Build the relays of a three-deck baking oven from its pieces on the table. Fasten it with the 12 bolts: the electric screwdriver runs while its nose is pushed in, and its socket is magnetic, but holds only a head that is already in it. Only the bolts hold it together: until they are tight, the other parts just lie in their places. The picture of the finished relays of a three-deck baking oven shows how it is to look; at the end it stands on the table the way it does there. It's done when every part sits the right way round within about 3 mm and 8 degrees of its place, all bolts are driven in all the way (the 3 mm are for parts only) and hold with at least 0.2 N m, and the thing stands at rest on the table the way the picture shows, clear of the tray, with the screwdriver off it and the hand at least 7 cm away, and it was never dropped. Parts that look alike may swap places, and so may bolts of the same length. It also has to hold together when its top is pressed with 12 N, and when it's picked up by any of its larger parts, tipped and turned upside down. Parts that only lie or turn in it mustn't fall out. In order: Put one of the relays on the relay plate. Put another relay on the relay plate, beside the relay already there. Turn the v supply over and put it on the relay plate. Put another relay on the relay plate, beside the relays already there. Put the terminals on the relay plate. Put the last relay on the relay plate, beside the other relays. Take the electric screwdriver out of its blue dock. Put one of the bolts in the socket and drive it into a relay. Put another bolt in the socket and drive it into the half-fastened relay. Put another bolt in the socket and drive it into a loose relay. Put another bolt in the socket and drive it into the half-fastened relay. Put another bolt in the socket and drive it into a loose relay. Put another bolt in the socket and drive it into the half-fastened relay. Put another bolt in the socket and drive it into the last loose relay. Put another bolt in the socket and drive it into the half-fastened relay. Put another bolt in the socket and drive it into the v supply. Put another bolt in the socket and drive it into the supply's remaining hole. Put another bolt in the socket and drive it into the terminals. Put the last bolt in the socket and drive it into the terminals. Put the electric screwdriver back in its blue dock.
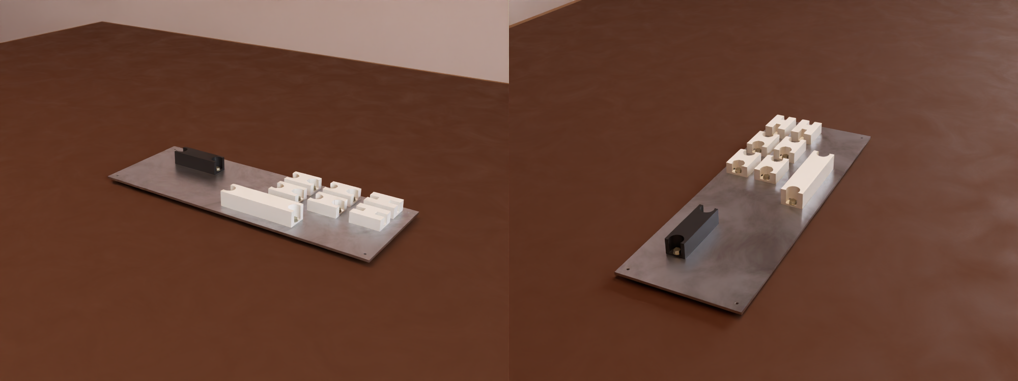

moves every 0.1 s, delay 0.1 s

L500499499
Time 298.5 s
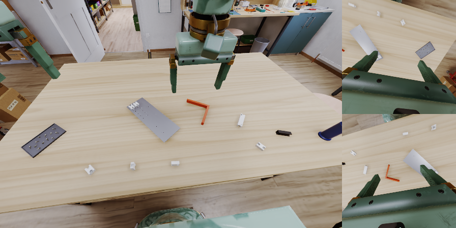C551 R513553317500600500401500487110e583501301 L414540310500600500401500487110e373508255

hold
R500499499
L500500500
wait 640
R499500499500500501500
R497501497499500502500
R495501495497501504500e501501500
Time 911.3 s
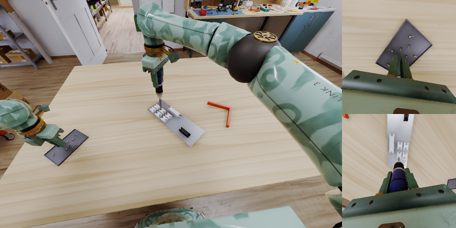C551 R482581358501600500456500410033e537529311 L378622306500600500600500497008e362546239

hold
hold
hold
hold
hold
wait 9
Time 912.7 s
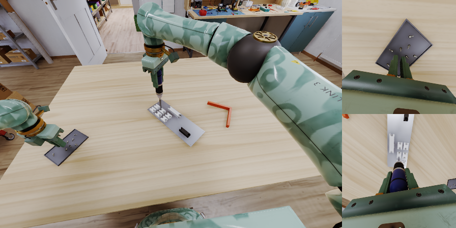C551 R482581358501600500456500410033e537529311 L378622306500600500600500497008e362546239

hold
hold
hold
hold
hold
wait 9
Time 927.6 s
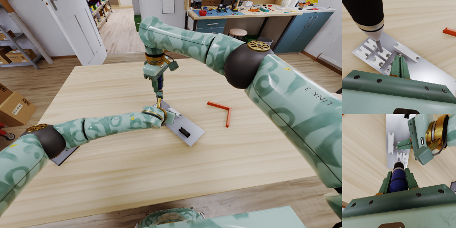C551 R482588359501600501456501410033e537534312 L493622351525570567594500465002e413572286

hold
hold
hold
hold
hold
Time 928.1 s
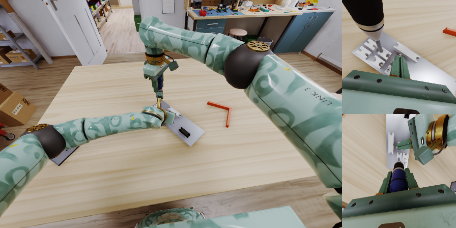C551 R482588359501600501456501410033e537534312 L493622351525570567594500465002e413572286

hold
hold
hold
hold
hold
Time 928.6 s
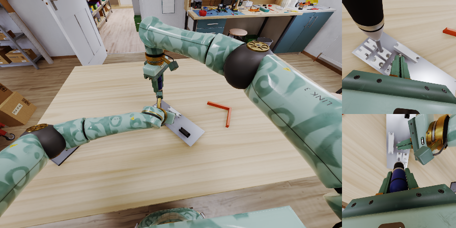C551 R482588359501600501456501410033e537534312 L493622351525570567594500465002e413572286

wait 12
R501503499
R501500499
R500497499
R500494499
R500490499
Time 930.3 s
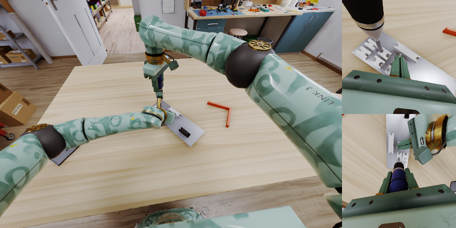C551 R482587359501600501456501410033e538533312 L493621351525570567594500465002e413572286

R501483500
R500483500
R500489500 L500503499
R500493500 L499502499
R500495500 L499500499
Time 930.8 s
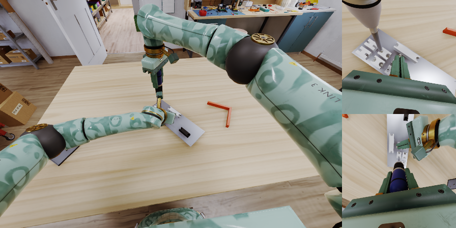C551 R482581359501600500456500410033e537530312 L493622351525570567594500465002e413572286

R500494499 L498496497501500500500
R500487497 L495490493504500498500
R500478494 L492485488507500497500
R500470489 L488483481511500496500
R499468484 L484483475514500495500
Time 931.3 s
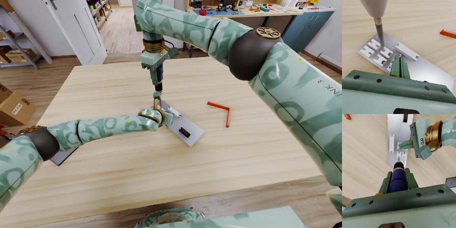C551 R482576358501600500456501410033e537527311 L491618348527566570593500464002e409573283

R497472476 L482485473515500494500
R496480468 L482489474515500494500
R496490463 L486492478512500495500
R497498463 L490494483508500496500
R498503470 L494497490504500498500
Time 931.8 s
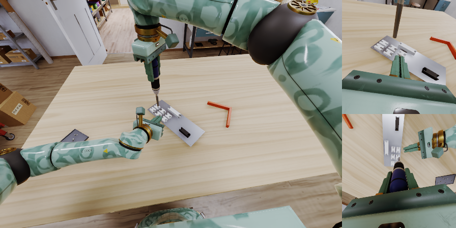C551 R480564342500600501456501410033e546518311 L482611334532543584593500464002e394580269

R499504479 L497499495
R499504488 L499500498501500500500
R500502495
R500501498
hold
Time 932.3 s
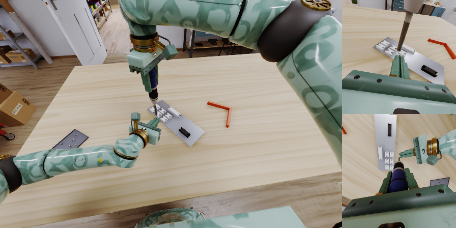C551 R480566335500600500456500410033e548518312 L480610332533540585593500464002e393580267

hold
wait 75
R501498498
R502499496
R502500495
R503502495
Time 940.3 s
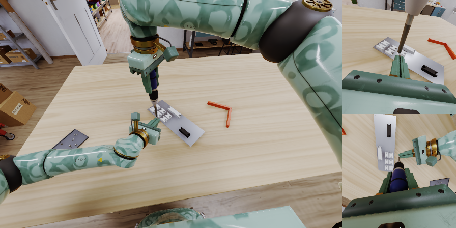C551 R480567334500600500456500410033e549518312 L480610332533540585593500464002e393580267

R502502496
R501501497
R500500499
R500500499
R500500499500502500500
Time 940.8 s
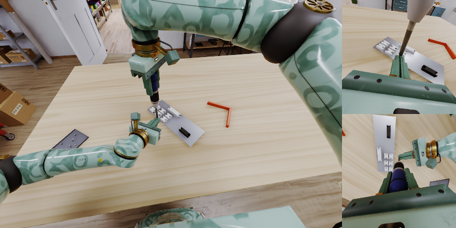C551 R481568333500600500456500410033e550519312 L480610332533540585593500464002e393580267

R500500499500505500500
R500499499500510500500
R500499499500514500500
R501499499500516500500
R501499500500517500500
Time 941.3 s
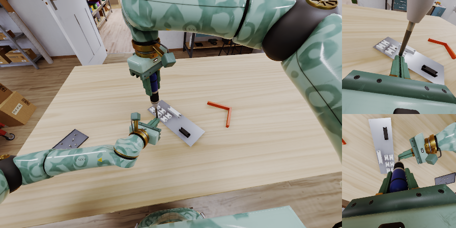C551 R481569333500600500439500421033e550517312 L480611332533541585593500464002e393580267

R500499500500518500500
R500499500500517500500
R500498499501513500500
R500498499501510500500
hold
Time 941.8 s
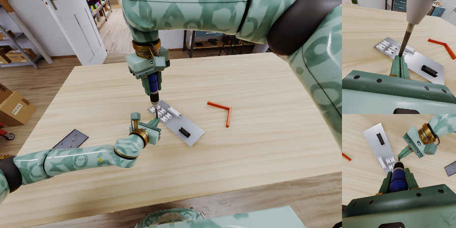C551 R481569333500600500421500439033e550514311 L480610332533540585593500464001e393580267

R500497499
hold
R501497499
R501497499500501500500
hold
